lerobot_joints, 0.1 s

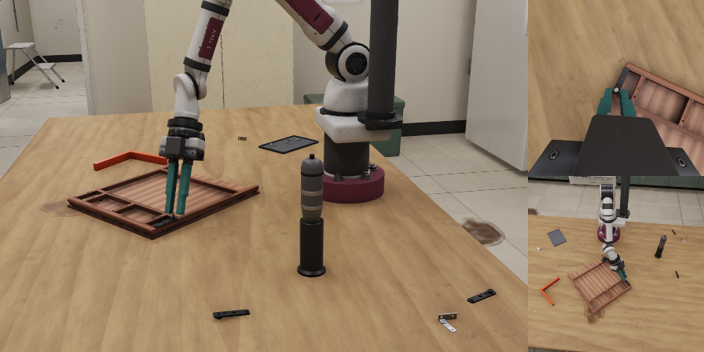R joints -7 38 120 67 28 -131, 381 138 802, 18 41 -90, 88 -47 -3, 13. Camera 360 1285 1254, -13 -94 -33, -99 14 -2
{"j1.pos": -6.6, "j2.pos": 38.0, "j3.pos": 120.4, "j4.pos": 66.9, "j5.pos": 27.6, "j6.pos": -131.2, "grip.pos": 16}

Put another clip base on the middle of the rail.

{"j1.pos": -6.9, "j2.pos": 36.5, "j3.pos": 120.1, "j4.pos": 61.6, "j5.pos": 28.3, "j6.pos": -125.4, "grip.pos": 16}
